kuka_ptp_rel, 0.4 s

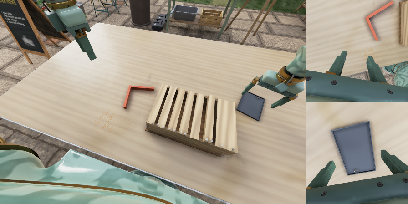R joints 111 45 -112 74 -106 89 -160, 613 -341 54, 0 0 -100, 33 94 0, 110. L joints 147 66 -115 114 -109 119 -25, 452 330 245, -1 0 -100, -50 -86 1, 49. Torso joints 202. Base. Head 18 57. Camera 196 22 461, 52 17 -84, 31 -95 0

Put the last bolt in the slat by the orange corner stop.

R: PTP_REL {A1 0.45, A2 0.67, A3 0.38, A4 0.36, A5 0.25, A6 0.25, A7 1.04}
